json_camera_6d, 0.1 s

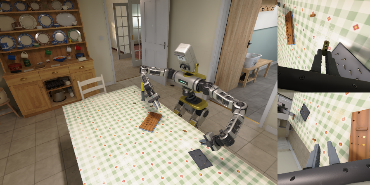R 175 136 1344, 43 87 -24, -78 49 40, 19. L 446 353 1064, -34 36 87, 48 86 -17, 11. Base. Camera 936, -5 -88 -47
{"right": {"position": [0.175, 0.136, 1.344], "rotation": [-0.460, -0.014, -0.888, -0.777, 0.490, 0.395], "gripper": 0.019}, "left": {"position": [0.446, 0.353, 1.064], "rotation": [0.806, -0.357, 0.471, 0.481, 0.860, -0.171], "gripper": 0.011}, "base": [0.000, 0.000, 0.000]}

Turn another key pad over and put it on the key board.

{"right": {"position": [0.186, 0.121, 1.308], "rotation": [-0.719, 0.095, -0.688, -0.495, 0.625, 0.604], "gripper": 0.019}, "left": {"position": [0.408, 0.323, 1.092], "rotation": [0.817, -0.352, 0.456, 0.399, 0.917, -0.006], "gripper": 0.000}, "base": [0.000, 0.000, 0.000]}
